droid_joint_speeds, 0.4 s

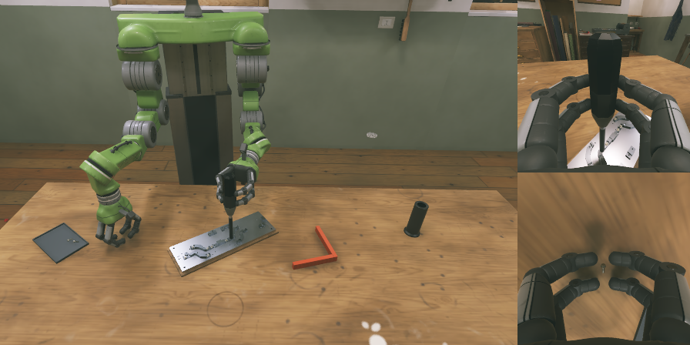R joints 14 -15 89 32 51 -133 80, 507 -295 5, 3 3 -100, 71 -71 0, 12, tips 18 -14 131, 18 14 131, -18 14 131, -18 -13 131. L joints -9 -50 83 75 53 -37 59, 588 27 177, 86 -50 -12, -50 -87 0, 27, tips 18 21 146, 18 -22 146, -18 -22 145, -18 21 146. Torso joints 553. Base. Camera 1292 -64 717, -81 20 -55, 23 97 1

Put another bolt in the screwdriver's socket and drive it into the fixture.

[0.00, 0.01, -0.02, -0.01, -0.05, -0.16, 0.06, 0.92, 0.000, 0.002, 0.000, 0.000, -0.003, -0.001, 0.000, 0.000, 0.000, 0.000, 0.003, 0.000, 0.01, -0.05, 0.17, 0.04, -0.11, -0.14, 0.22, 0.91, 0.000, 0.000, 0.000, 0.000, 0.000, 0.000, 0.000, 0.000, 0.000, 0.000, 0.000, 0.000, -0.007, 0.000, 0.000, 0.000]
